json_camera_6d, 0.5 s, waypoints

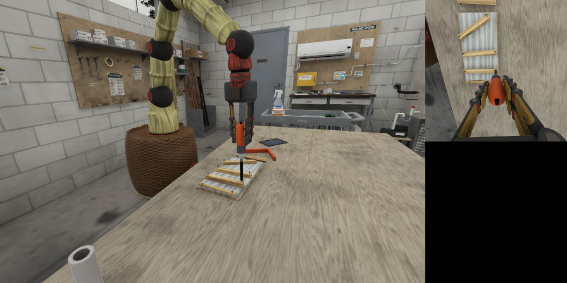R 95 -14 638, 6 95 29, 87 10 -48, 33. Base. Camera 1141, -3 -95 -29
{"arm": {"position": [0.095, -0.014, 0.638], "rotation": [0.491, -0.281, 0.825, 0.870, 0.098, -0.484], "gripper": 0.033}, "base": [0.000, 0.000, 0.000]}

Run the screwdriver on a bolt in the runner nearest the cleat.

{"arm": {"position": [0.095, -0.017, 0.636], "rotation": [0.490, -0.276, 0.827, 0.870, 0.106, -0.481], "gripper": 0.000}, "base": [0.000, 0.000, 0.000]}
